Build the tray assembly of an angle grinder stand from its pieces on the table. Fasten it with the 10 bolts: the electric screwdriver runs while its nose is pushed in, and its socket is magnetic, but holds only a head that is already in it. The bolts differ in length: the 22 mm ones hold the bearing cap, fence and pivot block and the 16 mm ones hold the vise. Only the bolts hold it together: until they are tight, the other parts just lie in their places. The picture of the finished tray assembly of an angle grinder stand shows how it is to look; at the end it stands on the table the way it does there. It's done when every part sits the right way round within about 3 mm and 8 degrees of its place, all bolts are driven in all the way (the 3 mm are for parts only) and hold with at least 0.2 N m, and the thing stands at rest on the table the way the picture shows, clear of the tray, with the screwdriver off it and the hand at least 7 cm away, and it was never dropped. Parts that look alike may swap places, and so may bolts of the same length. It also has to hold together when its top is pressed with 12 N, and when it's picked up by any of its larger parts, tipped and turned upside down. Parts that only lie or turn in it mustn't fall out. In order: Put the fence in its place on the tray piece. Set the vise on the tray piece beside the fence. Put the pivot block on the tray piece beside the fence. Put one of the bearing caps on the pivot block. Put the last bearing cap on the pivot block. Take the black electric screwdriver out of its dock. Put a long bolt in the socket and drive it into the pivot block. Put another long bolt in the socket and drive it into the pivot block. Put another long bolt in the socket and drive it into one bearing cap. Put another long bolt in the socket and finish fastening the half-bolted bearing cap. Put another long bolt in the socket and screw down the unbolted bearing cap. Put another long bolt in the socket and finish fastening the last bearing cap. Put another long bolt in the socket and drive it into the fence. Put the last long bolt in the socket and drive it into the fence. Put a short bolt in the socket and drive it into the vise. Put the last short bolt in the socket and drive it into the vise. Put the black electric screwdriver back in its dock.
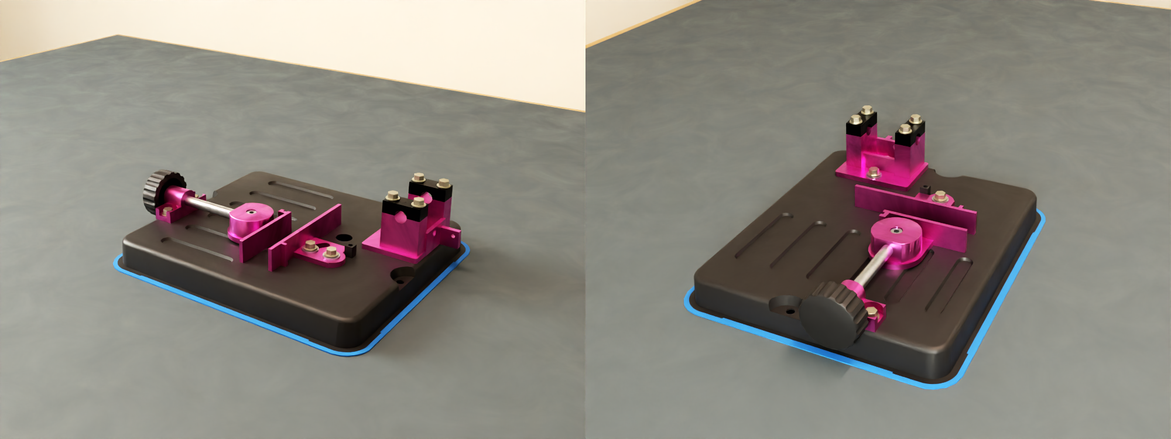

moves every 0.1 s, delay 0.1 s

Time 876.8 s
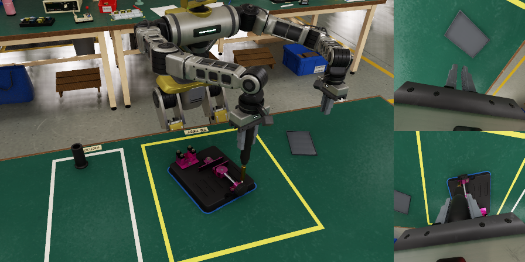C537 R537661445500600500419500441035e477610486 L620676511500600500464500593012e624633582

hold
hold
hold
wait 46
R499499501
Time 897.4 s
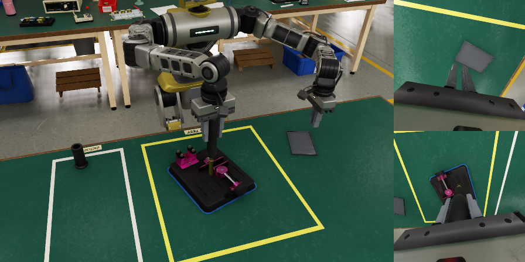C537 R500651441499600500407499463035e448605490 L596676484500600501487499599012e615634553

R485499501 L489500491500503500500 B500500436
R497499501 L497500498e500497499 B500500443
R509498500500498500500e509496499 L507500505499498500500 B500500455
R521498498500496500500 L517500511499496500500 B500500471
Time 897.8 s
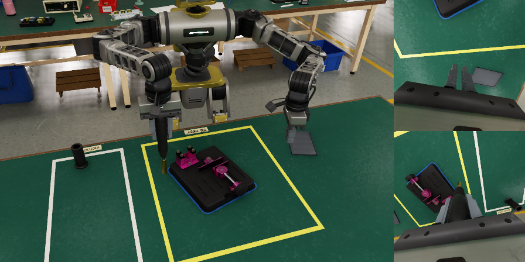C537 R471651443500600500402500481035e429605501 L574676468501600501506499600012e605633532

R530498496500495500500 L525501516500495500500 B500500488
R535500496500494500500 L528501518500494501500
R530499497500494501500 L524500516500494501500
R518499498 L514500511500496500500
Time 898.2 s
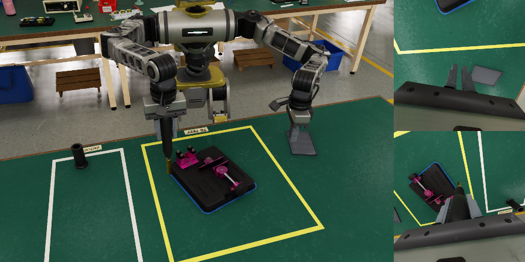C537 R482651442499600501403499474035e441604501 L583676473500600500500500600012e611633538

R507499499500499500500 L505499505
L501499502
R501499500
L501500500
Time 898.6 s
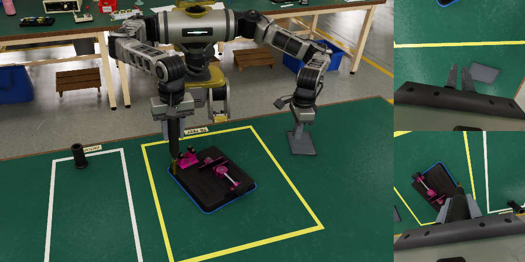C537 R483651442499600501404500474035e443604500 L584676475500600500499500600012e613633539

hold
hold
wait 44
R499499501
R492498504
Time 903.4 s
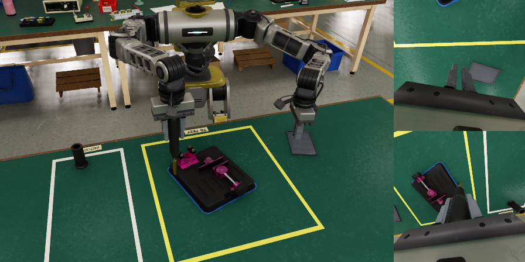C537 R483651442499600501404499474035e443604500 L584676474500600500499500600012e613633539

R482498508
R471497513
R463498517
R457498519
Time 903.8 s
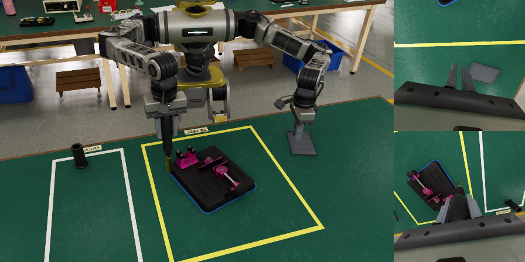C537 R474650446499600500404499474035e427604503 L584676474500600500499500600012e613633539

R454498520
R454496519
R454495518
R453495519
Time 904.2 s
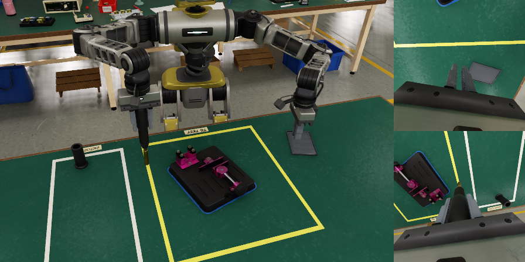C537 R455650455499600500404499474035e407604511 L584676474500600500499500600012e613633539

R453497520
R453496520
R452495518500500500500
R452495518
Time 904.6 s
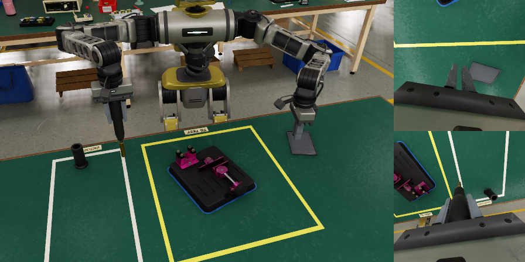C537 R435648463500600500404500474035e392606523 L584676474500600500499500600012e613633539

R451496520
R451496521
R452496520
R455497519
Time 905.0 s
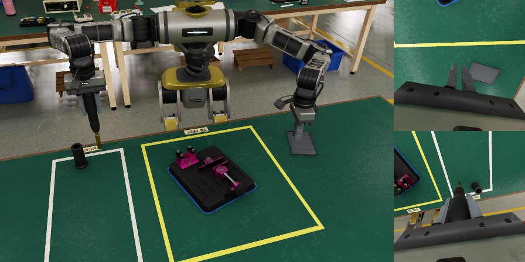C537 R413647472500600500404500474035e381609536 L584676474500600500499500600012e613633539

R459499517
R467502514500500500500
R475505510
R485508506
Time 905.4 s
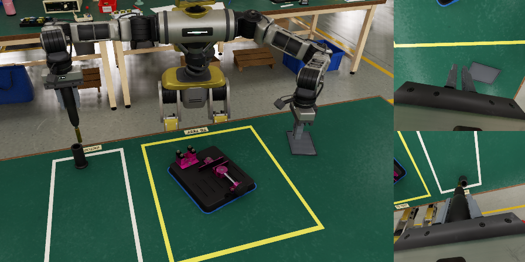C537 R397648479500600500404500474035e376612546 L584676474500600500499500600012e613633539

R494508502
R499504501
hold
R500499500
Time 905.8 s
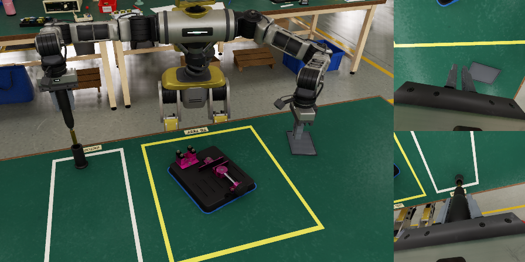C537 R394650480500600500404500473035e375613548 L584676474500600500499500600012e613633539

hold
hold
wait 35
R500502501
R501507501
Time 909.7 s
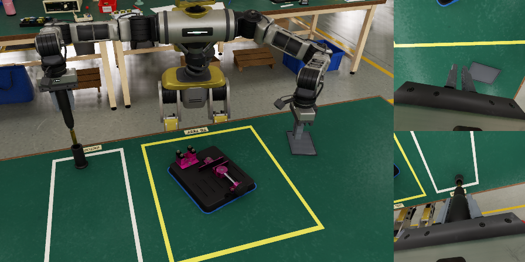C537 R394651480500600500404500474035e375613548 L584676474500600500499500600012e613633539

R501512501
R501516500
R500521501
R500524501
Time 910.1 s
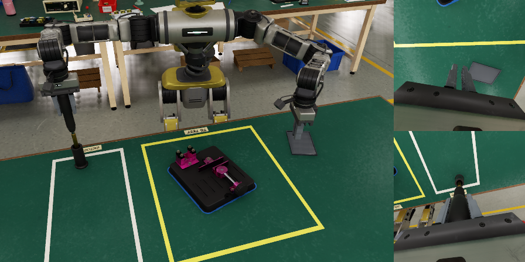C537 R395657480500600500404500474035e375615549 L584676474500600500499500600012e613633539

R501524501
R501522500
R501518500
R500514500
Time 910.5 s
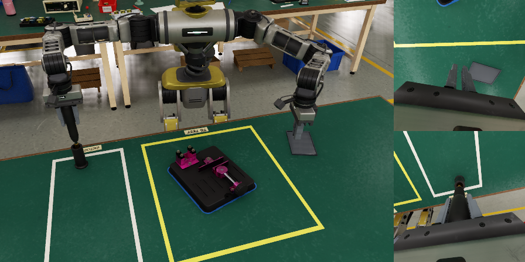C537 R395668481500600500404500474035e374616550 L584676474500600500499500600012e613633539

R499511500
R499509500
R499506500
R500504500
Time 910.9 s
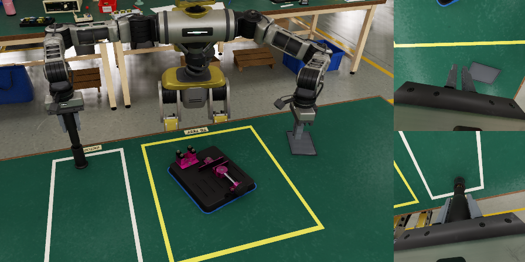C537 R395673481500600500404500474035e374617550 L584676474500600500499500600012e613633539

R500503500
hold
R500500501
hold
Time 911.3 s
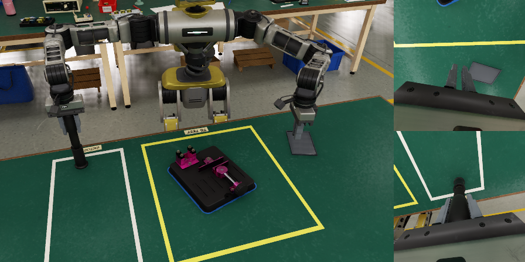C537 R394674480500600500404500474035e374617550 L584676474500600500499500600012e613633539

hold
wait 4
R500501501500500500518
hold
R500500501501500500500
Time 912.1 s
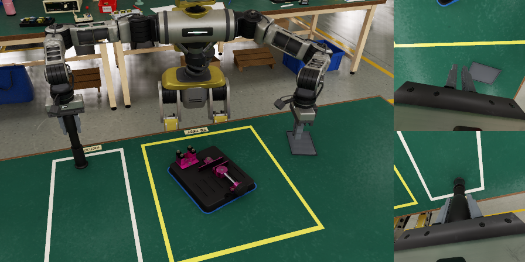C537 R394674481500600499404499474052e374617550 L584676474500600500499500600012e613633539

hold
R501498499
R501494499
R500488499e500494500
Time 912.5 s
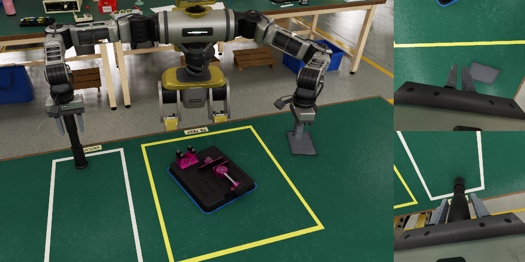C537 R395674481500600500404500474053e374617550 L584676474500600500499500600012e613633539

R500481500
R500474500
R500469500
R500466499
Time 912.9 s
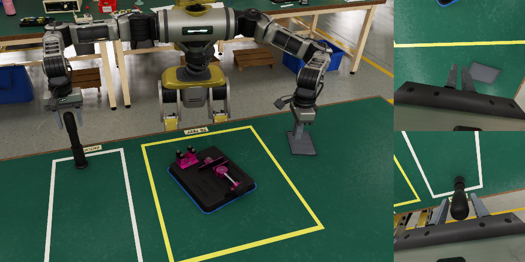C537 R395664480500600500404500474053e374615549 L584676474500600500499500600012e613632539

R501468500
R501473501
R500480501
R500487500
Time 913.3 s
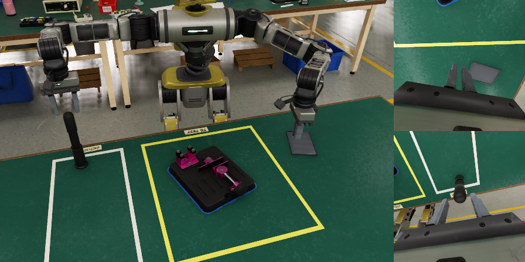C537 R395651481500600500404500474053e375613548 L584676474500600500499500600012e613632539

R500494500
hold
hold
hold
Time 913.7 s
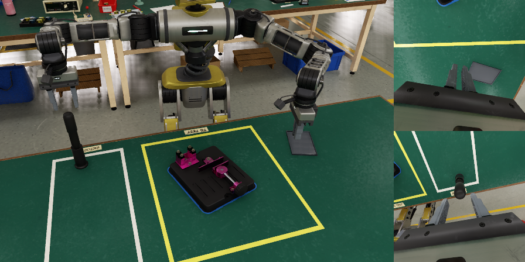C537 R395649481500600500404500474053e375612548 L584676474500600500499500600012e613632539

hold
hold
hold
hold
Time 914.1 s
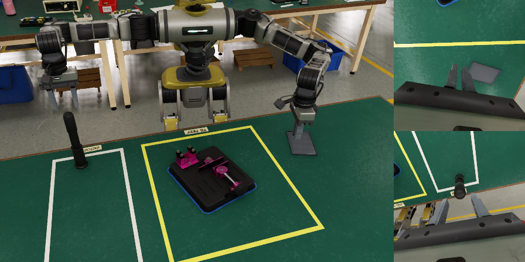C537 R395649481500600500404500474053e375612548 L584676474500600500499500600012e613632539

hold
hold
hold
hold
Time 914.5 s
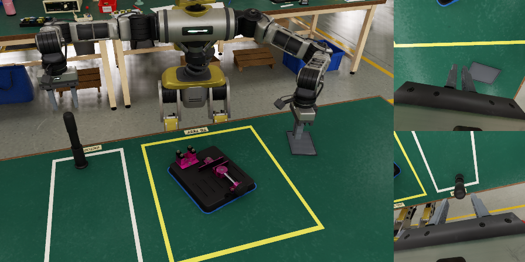C537 R395649481500600500404500474053e375612548 L584676474500600500499500600012e613632539

done
